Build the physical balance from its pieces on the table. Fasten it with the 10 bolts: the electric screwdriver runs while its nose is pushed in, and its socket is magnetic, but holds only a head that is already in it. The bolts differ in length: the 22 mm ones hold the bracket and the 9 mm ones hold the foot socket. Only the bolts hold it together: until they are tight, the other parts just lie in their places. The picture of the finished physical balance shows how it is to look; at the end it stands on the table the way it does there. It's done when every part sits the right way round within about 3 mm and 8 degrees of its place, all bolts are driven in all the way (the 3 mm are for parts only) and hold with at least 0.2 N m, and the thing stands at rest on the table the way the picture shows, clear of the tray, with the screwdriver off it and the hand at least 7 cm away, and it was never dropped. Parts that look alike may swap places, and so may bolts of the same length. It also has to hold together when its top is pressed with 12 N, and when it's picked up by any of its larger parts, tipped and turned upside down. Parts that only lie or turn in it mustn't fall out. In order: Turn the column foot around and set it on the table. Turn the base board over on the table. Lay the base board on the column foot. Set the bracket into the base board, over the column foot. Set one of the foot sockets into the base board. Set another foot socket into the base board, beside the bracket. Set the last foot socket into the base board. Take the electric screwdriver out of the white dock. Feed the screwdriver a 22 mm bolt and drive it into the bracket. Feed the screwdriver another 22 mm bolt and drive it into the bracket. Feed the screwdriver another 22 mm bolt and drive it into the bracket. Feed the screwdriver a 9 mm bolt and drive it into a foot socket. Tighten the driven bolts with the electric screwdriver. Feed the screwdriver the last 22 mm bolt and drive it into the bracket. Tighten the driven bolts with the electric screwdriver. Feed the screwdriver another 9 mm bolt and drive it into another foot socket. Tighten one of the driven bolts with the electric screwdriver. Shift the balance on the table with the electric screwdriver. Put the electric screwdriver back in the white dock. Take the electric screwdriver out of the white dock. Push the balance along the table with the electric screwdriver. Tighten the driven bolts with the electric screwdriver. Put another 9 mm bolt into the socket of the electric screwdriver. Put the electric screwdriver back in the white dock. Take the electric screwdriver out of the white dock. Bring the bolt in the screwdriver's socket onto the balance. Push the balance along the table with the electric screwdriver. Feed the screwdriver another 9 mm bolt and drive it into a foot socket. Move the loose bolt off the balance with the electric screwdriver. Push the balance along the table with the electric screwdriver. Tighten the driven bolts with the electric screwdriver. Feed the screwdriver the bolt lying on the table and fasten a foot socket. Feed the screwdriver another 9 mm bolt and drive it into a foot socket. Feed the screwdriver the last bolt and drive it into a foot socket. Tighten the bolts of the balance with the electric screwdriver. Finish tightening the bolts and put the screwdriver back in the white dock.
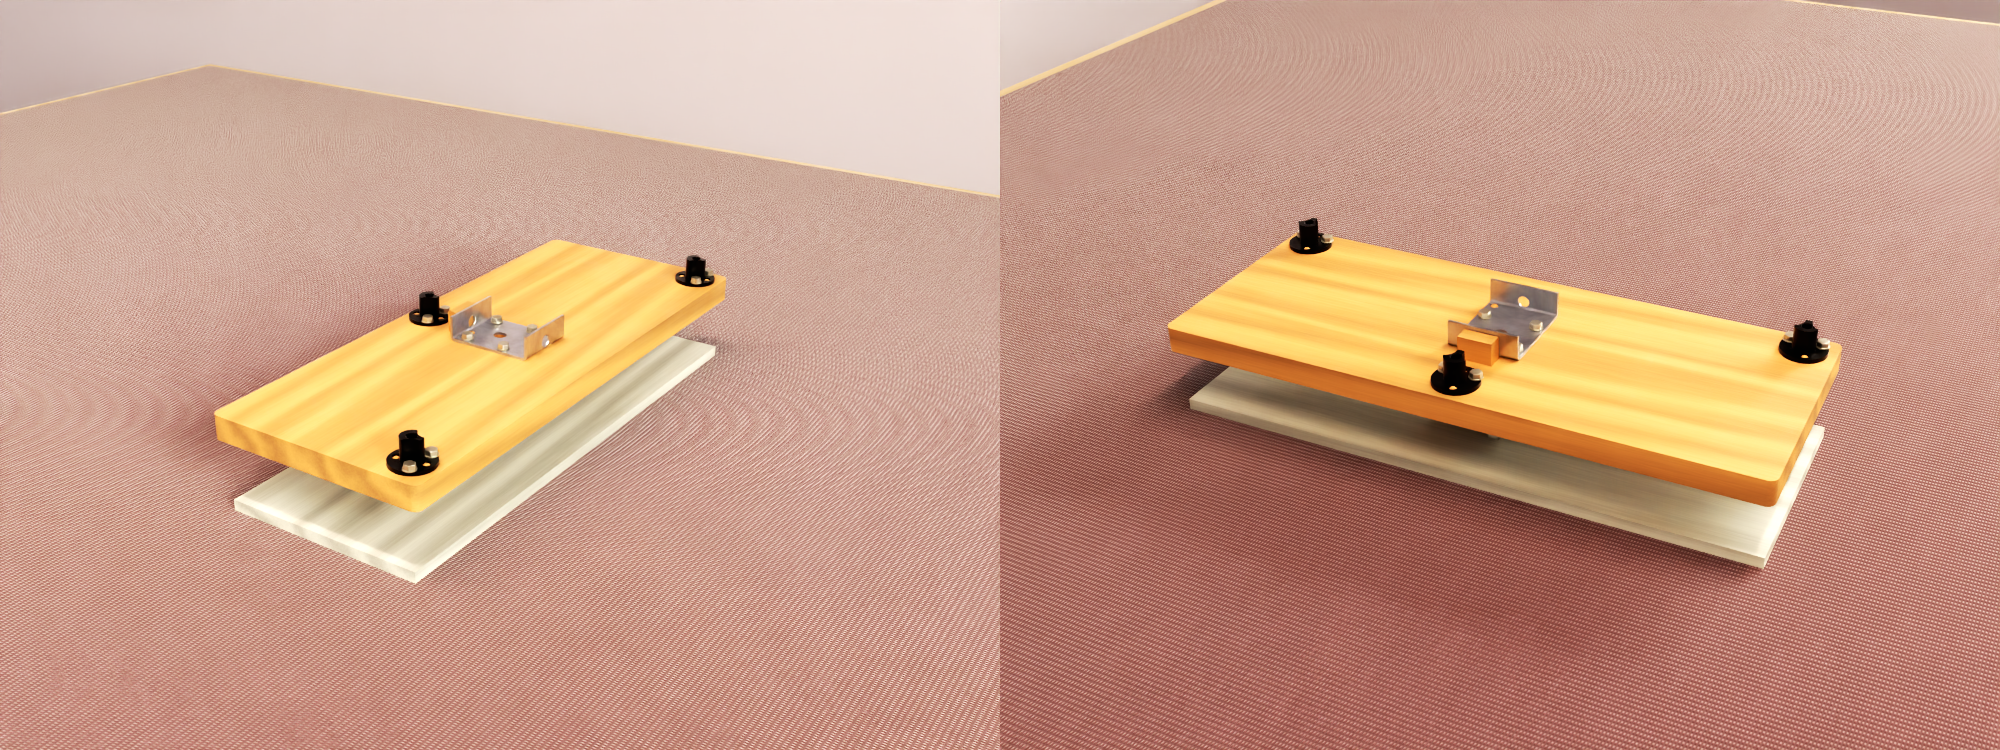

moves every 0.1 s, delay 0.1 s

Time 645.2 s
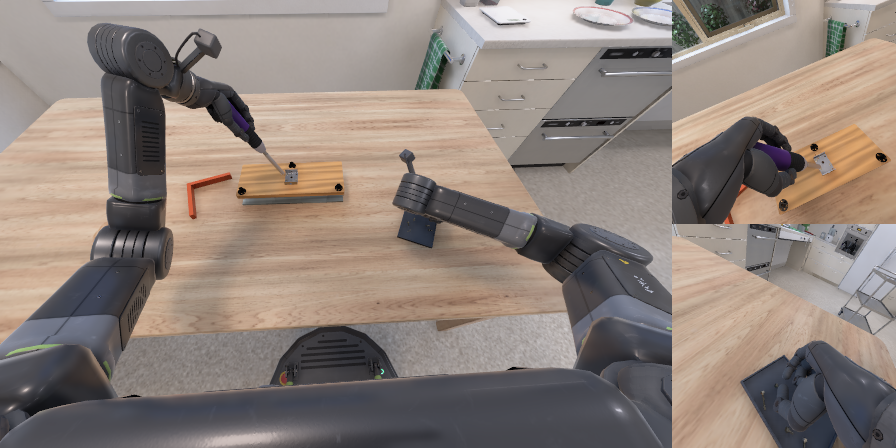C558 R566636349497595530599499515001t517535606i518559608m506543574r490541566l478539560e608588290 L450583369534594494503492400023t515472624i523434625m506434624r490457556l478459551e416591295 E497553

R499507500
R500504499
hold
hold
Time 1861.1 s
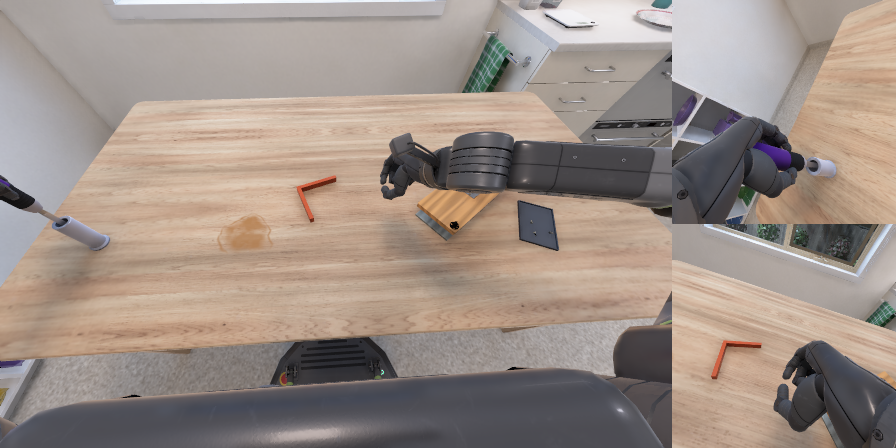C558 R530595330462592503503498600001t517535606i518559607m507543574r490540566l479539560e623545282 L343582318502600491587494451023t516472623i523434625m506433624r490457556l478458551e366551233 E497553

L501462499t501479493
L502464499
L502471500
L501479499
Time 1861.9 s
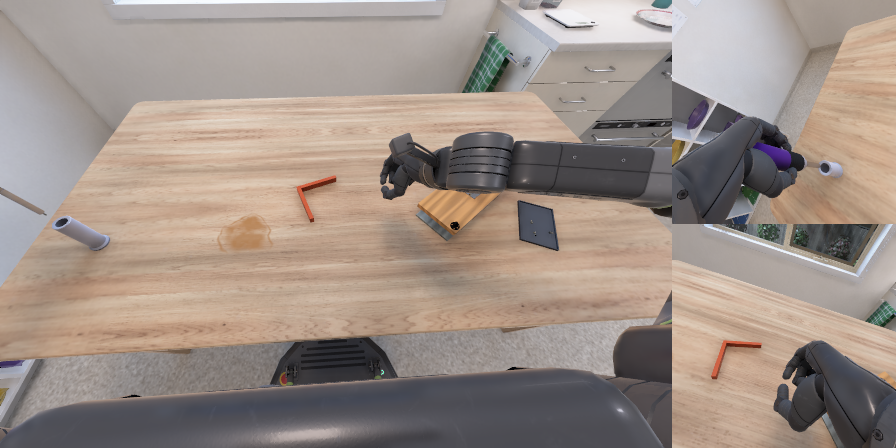C558 R529595330462592503503498600001t517535606i518559607m507543574r490540566l479539560e623545282 L343565318502600491587494451023t516472623i523434625m506433624r490457556l478458551e367550239 E497553

hold
hold
hold
hold
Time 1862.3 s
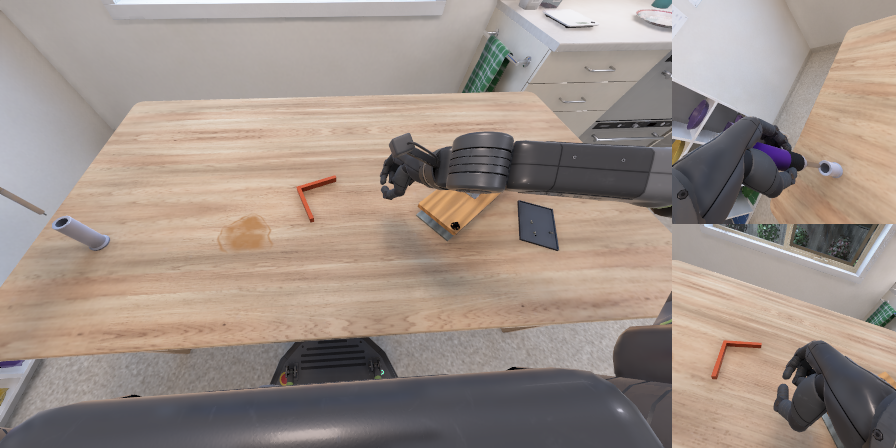C558 R530595330462592503503498600001t517535606i518559607m507543574r490540566l479539560e623545282 L343565318502600491587494451023t516472623i523434625m506433624r490457556l478458551e367550239 E497553

hold
hold
hold
hold
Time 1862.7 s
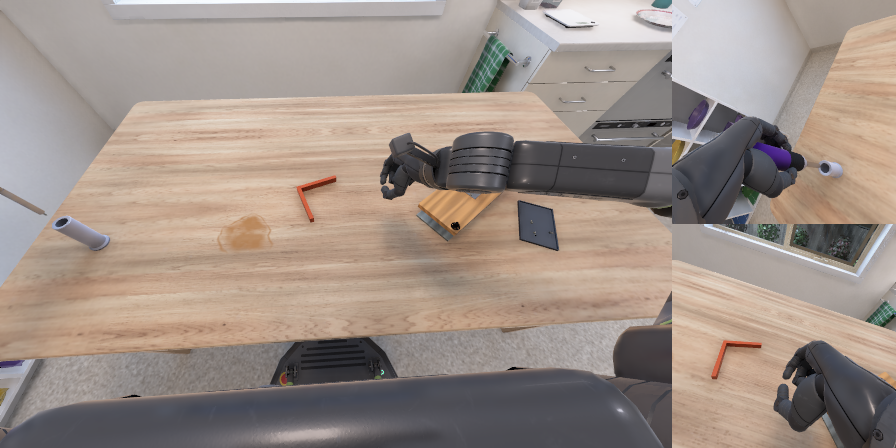C558 R530595330462592503503498600001t517535606i518559607m507543574r490540566l479539560e623545282 L343565318502600491587494451023t516472623i523434625m506433624r490457556l478458551e367550239 E497553

hold
hold
hold
hold
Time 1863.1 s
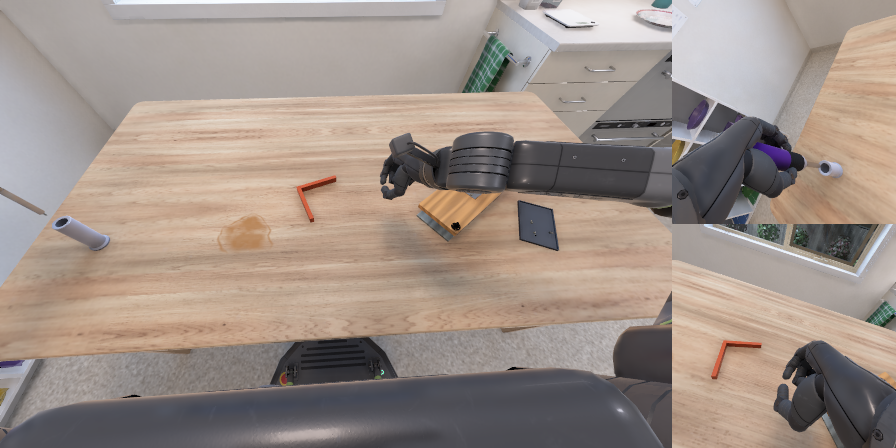C558 R530595330462592503503498600001t517535606i518559607m507543574r490540566l479539560e623545282 L343565318502600491587494451023t516472623i523434625m506433624r490457556l478458551e367550239 E497553

hold
hold
hold
hold
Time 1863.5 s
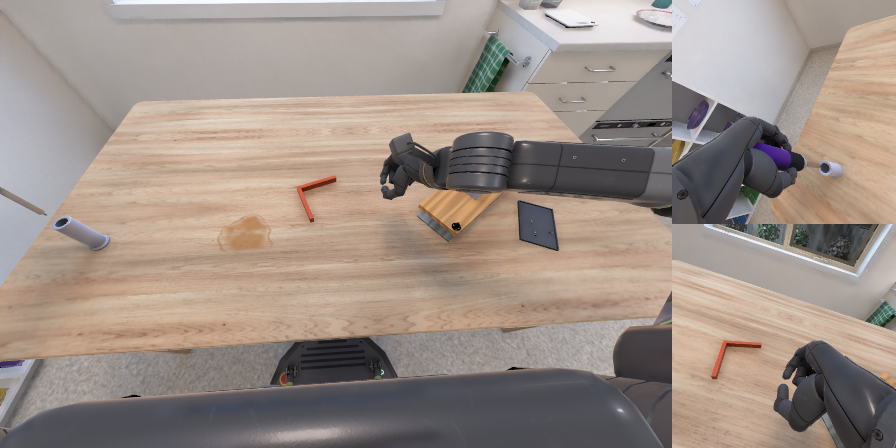C558 R530595330462592503503498600001t517535606i518559607m507543574r490540566l479539560e623545282 L343565318502600491587494451023t516472623i523434625m506433624r490457556l478458551e367550239 E497553

hold
hold
hold
hold
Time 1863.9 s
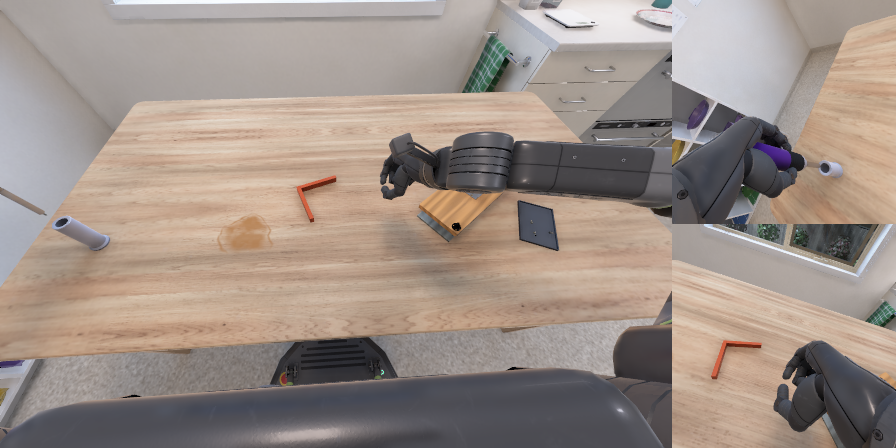C558 R530595330462592503503498600001t517535606i518559607m507543574r490540566l479539560e623545282 L343565318502600491587494451023t516472623i523434625m506433624r490457556l478458551e367550239 E497553

hold
hold
hold
hold
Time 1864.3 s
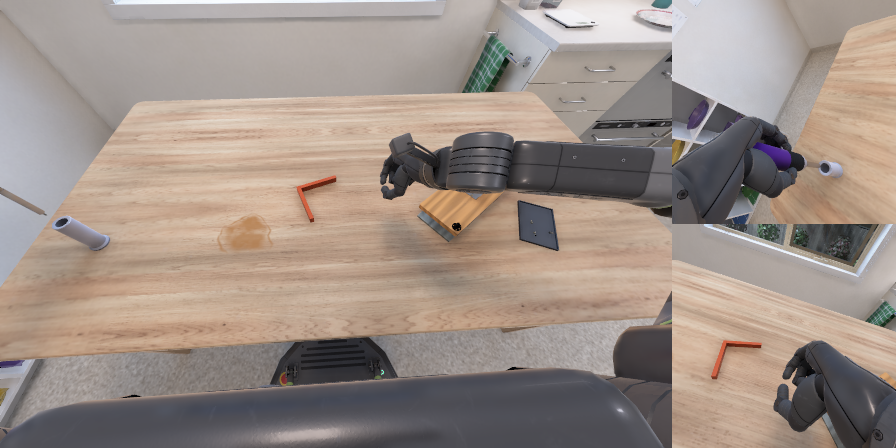C558 R530595330462592503503498600001t517535606i518559607m507543574r490540566l479539560e623545282 L343565318502600491587494451023t516472623i523434625m506433624r490457556l478458551e367550239 E497553

hold
hold
hold
hold
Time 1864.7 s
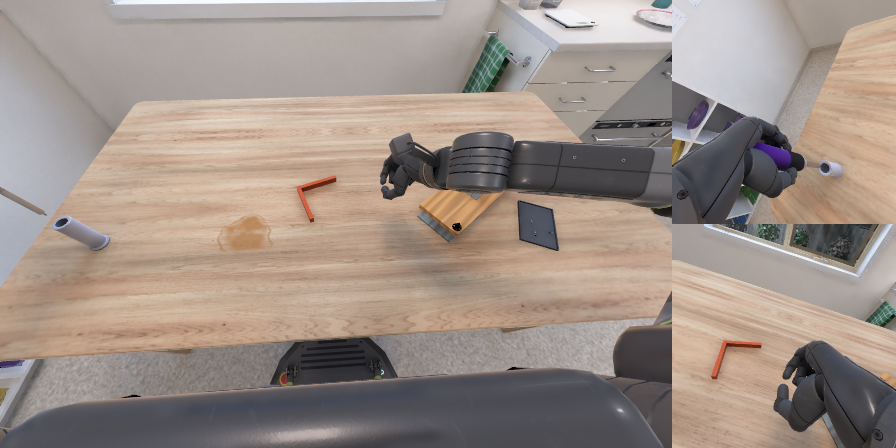C558 R530595330462592503503498600001t517535606i518559607m507543574r490540566l479539560e623545282 L343565318502600491587494451023t516472623i523434625m506433624r490457556l478458551e367550239 E497553

hold
hold
hold
hold
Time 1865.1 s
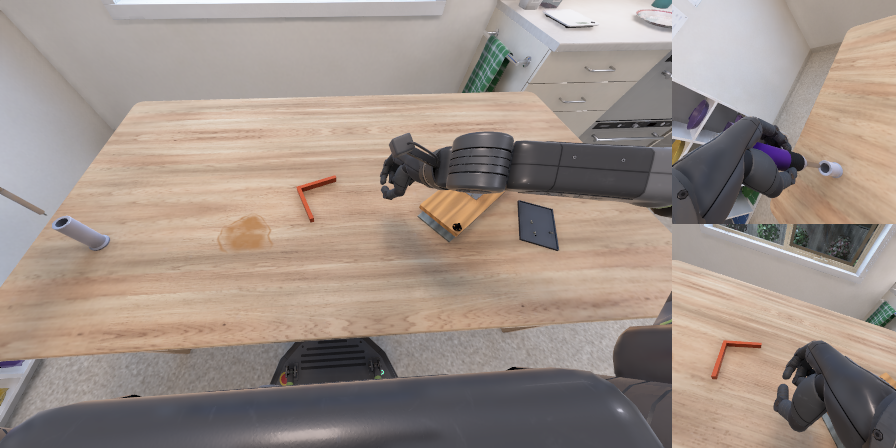C558 R530595330462592503503498600001t517535606i518559607m507543574r490540566l479539560e623545282 L343565318502600491587494451023t516472623i523434625m506433624r490457556l478458551e367550239 E497553

hold
Lt500480494
hold
hold
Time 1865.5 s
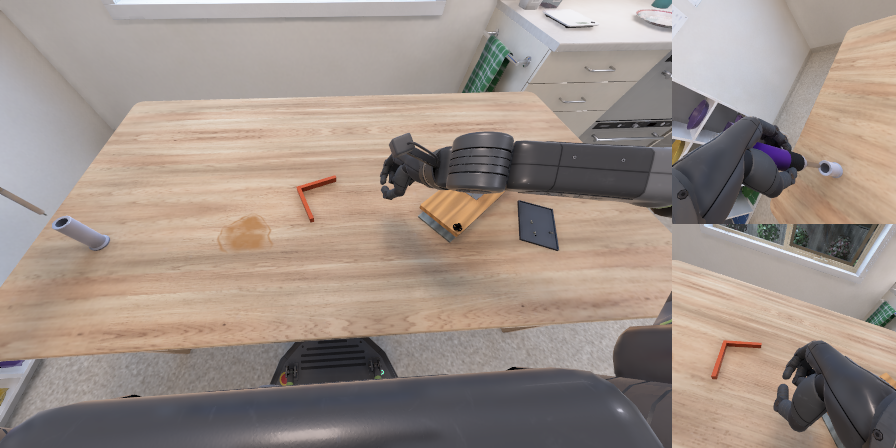C558 R530595330462592503503498600001t517535606i518559607m507543574r490540566l479539560e623545282 L343565318502600491587494451023t516472623i523434625m506433624r490457556l478458551e367550239 E497553

hold
hold
hold
L502497499
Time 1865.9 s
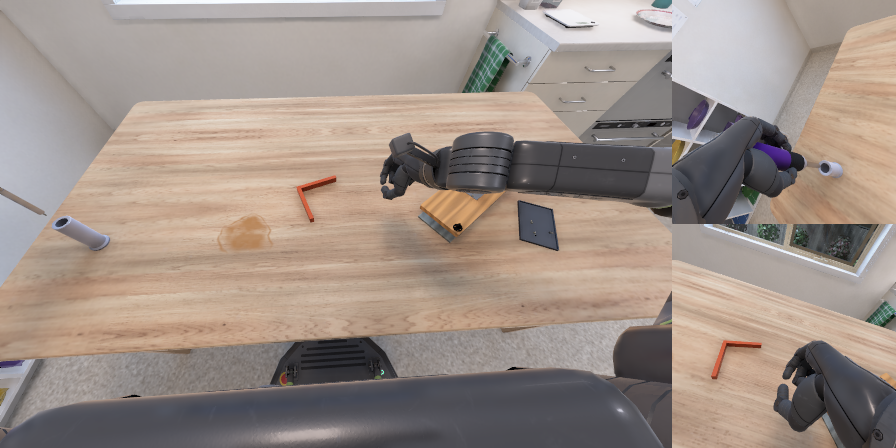C558 R530595330462592503503498600001t517535606i518559607m507543574r490540566l479539560e623545282 L343565318502600491587494451023t516472623i523434625m506433624r490457556l478458551e367550239 E497553

L503495500
L506493502500501500500
L514493504500503500500
L525494506500506500500
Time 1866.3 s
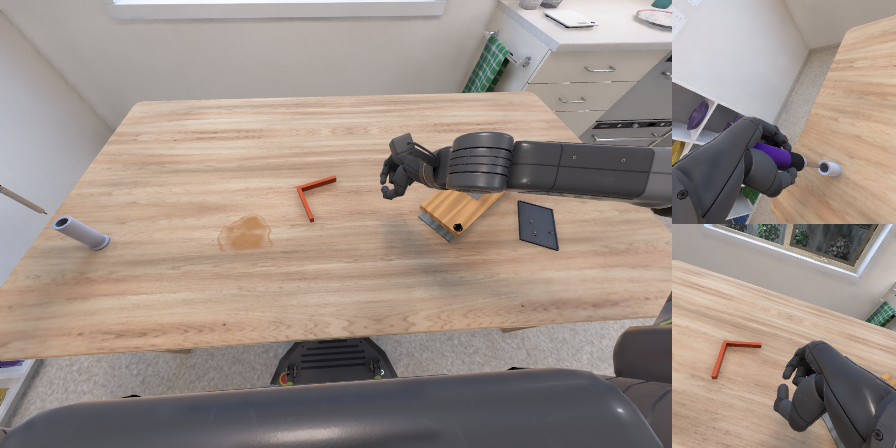C558 R530595330462592503503498600001t517535606i518559607m507543574r490540566l479539560e623545282 L345563319502600491586494450023t516472623i523434625m506433624r490457556l478458551e367550241 E497553

L538495509500508500500
L548496512500510500500
L554498514500512499500e503501514
L556499514499512499500
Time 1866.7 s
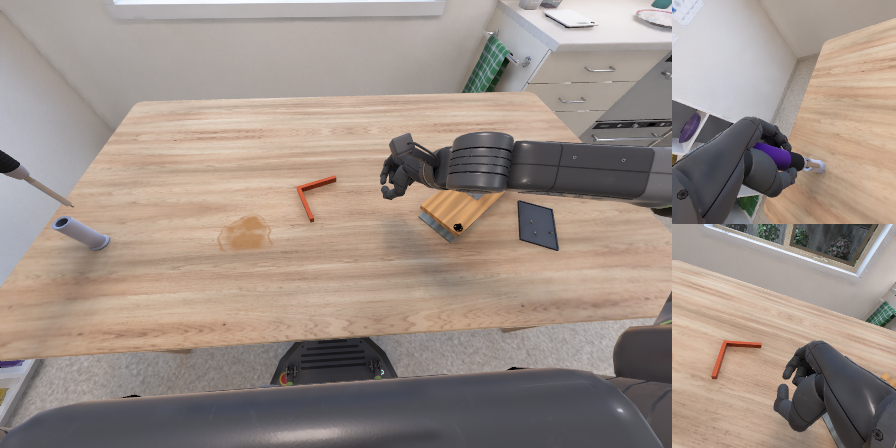C558 R530595330462592503503498600001t517535606i518559607m507543574r490540566l479539560e623545282 L362563324500600491579494438023t516472623i523434625m506433624r490457556l478458551e368551245 E497553

L556499514499512499500
L556498515500513499500t501480493
L555498515500513499500
L555498515500512499500
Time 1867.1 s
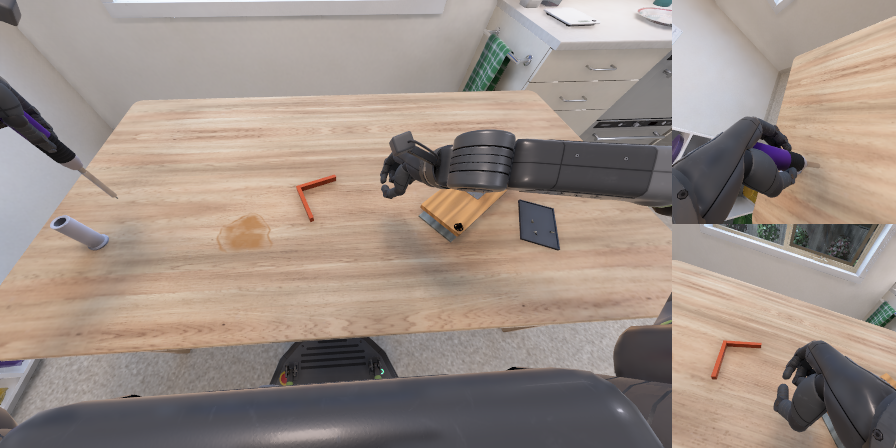C558 R529595330462592503503498600001t517535606i518559607m507543574r490540566l479539560e623545282 L381562329500600490568493427023t516472623i523434625m506433624r490457556l478458551e370551251 E497553

L554498515500512499500e512497526
L553499514500512499500e512492524
L549498513500511499500e511488521
L543500511500509499500
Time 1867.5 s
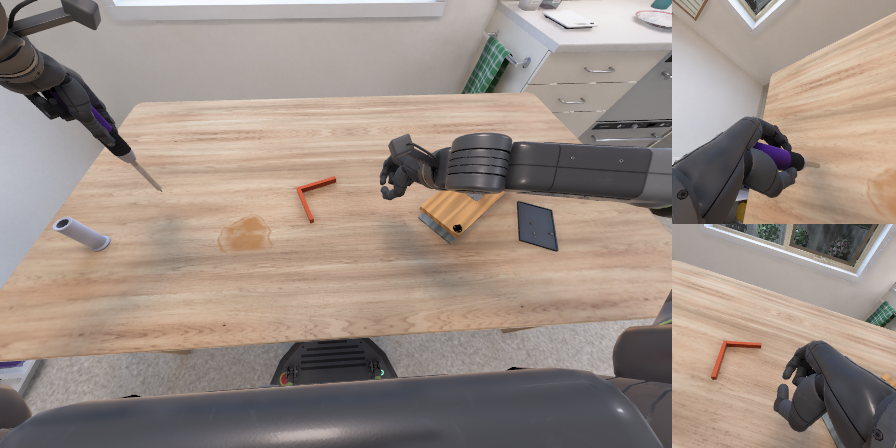C558 R529596330462592503503498600001t517535606i518559607m507543574r490540566l479539560e623545282 L402564335499599490555492417023t516472623i523434625m506433624r490457556l478458551e375552262 E497553

L531498508500507499500e508492515
L519499504
L508497501500502500500
Li499509497
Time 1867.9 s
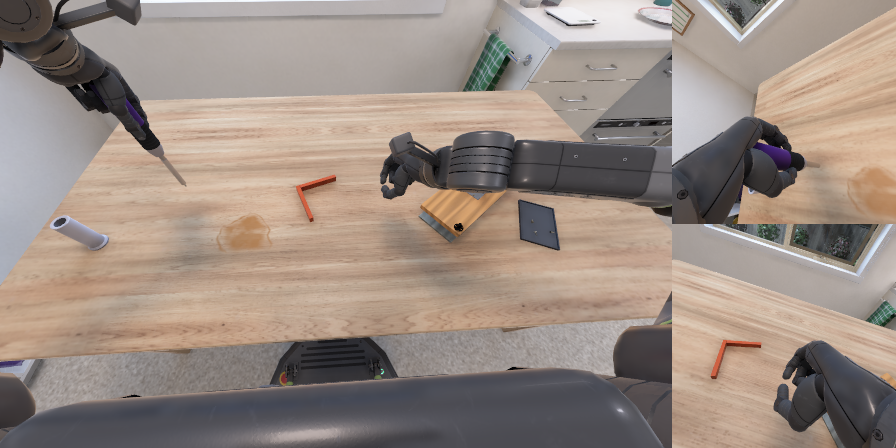C558 R529595330462592502503498600001t517535606i518559607m507543574r490540566l479539560e623545281 L413563338499599489548491413023t516472623i523434625m506433624r490457556l478458551e378548268 E497553

Lt501480494
L500498499
hold
hold
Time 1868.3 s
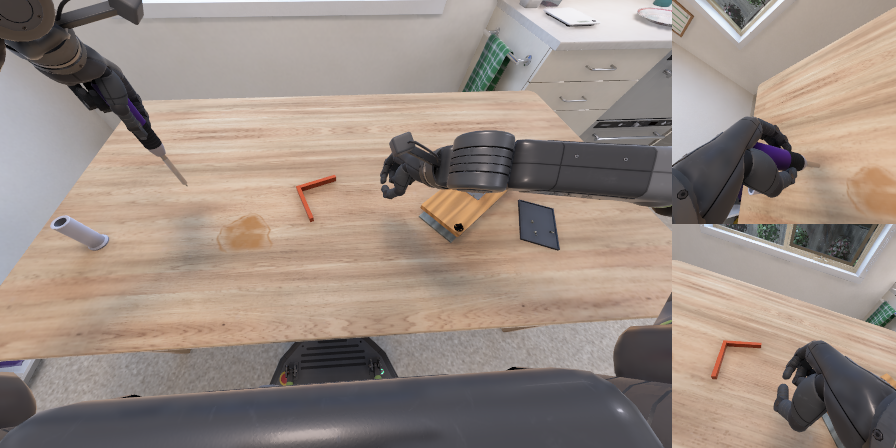C558 R529595330462592503503498600001t517535606i518559607m507543574r490540566l479539560e623545281 L414563338499599489547491412023t516472623i524434624m506433624r490457556l478458551e378548269 E497553

B500498500
B499494500
B498487500
B497479500
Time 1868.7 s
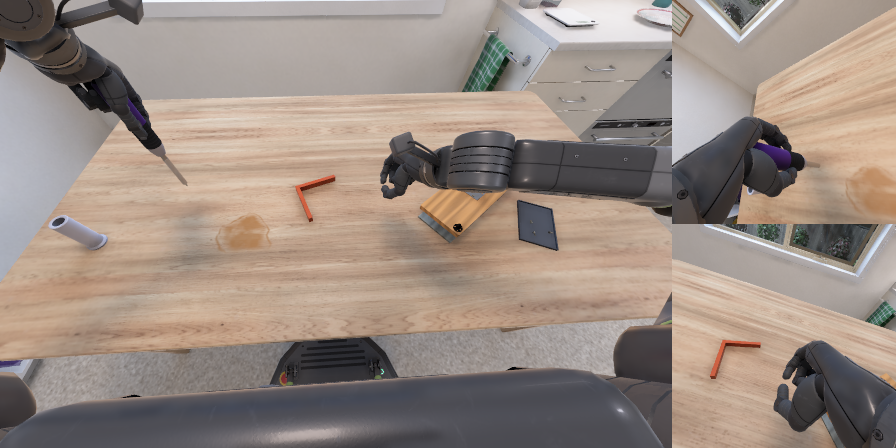C558 R530595330462593502503498600001t517535606i518559607m507543574r490540566l479539560e624545281 L414563338499599489547491412023t516472624i524434624m506433624r490457556l478458551e379548269 E497553

B497472500
B496466500
B495460500
B494454500
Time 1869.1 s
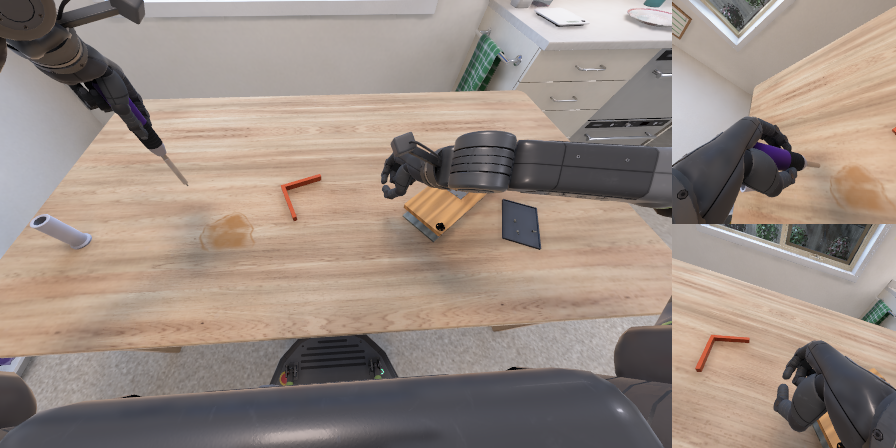C558 R530595334462592502502498600001t517535606i518559607m507543574r490540566l479539560e625545286 L414564342499599489548491413023t516472624i524434624m506433624r490457556l478458551e380548273 E497553

B494449499
B493445499
B492440500
B492436500
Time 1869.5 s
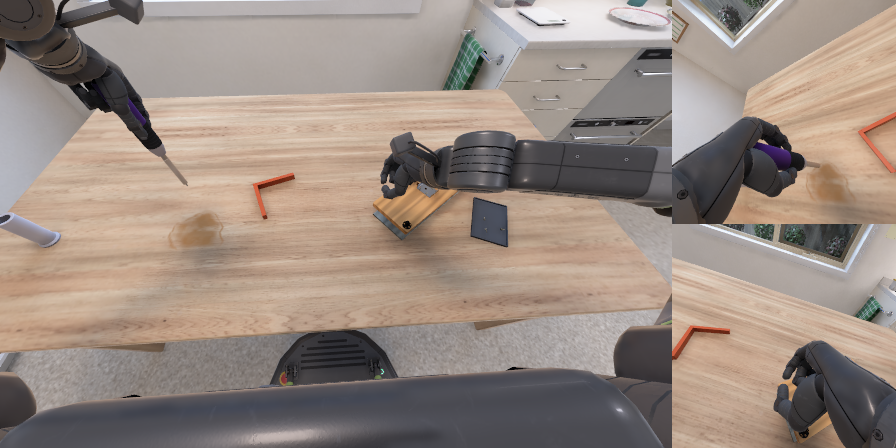C558 R533596332462592502502498600001t517535606i518559607m507543574r490540566l479539560e627545284 L417564340499599489548491413023t516472624i524434624m506433624r490457556l478458551e382548270 E497553

B492433500
B492431499
B492430500
B491430500
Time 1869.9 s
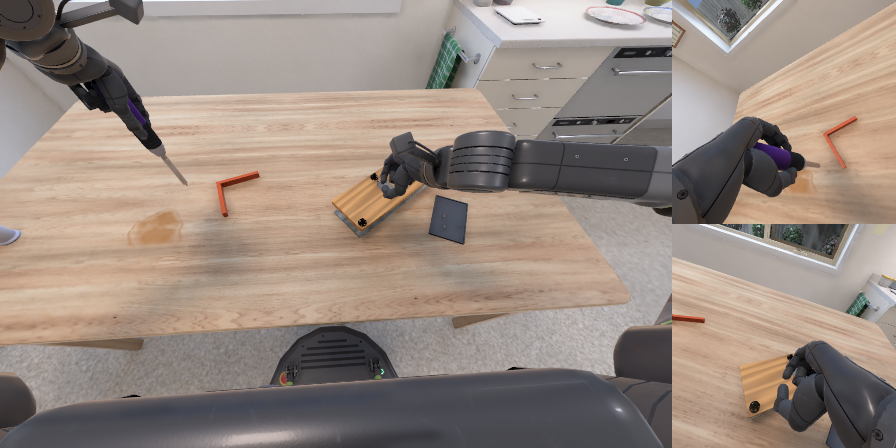C557 R533595335462592502503498600001t517535606i518559607m507543574r490540566l479539560e623545287 L417564344499599489548491412023t516472624i524434624m506433624r490457556l478458551e378548274 E497553

B491429500
B491431499
B491432499
B492435500
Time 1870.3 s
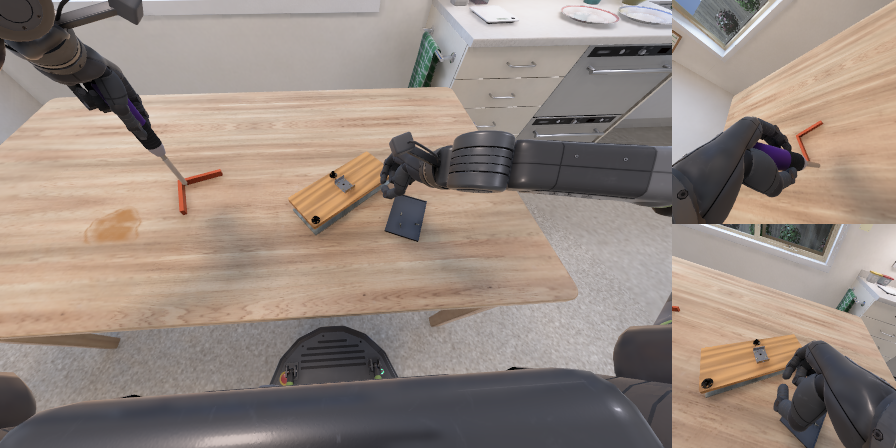C556 R536595334462592503503498600001t517535606i518559607m507543574r490540566l479539560e626545287 L420563343499599489548491412023t516472624i524434624m506433624r490457556l478458551e381548274 E497553

B493438500
B493441500
Lt501480493 B493444500
B493449500
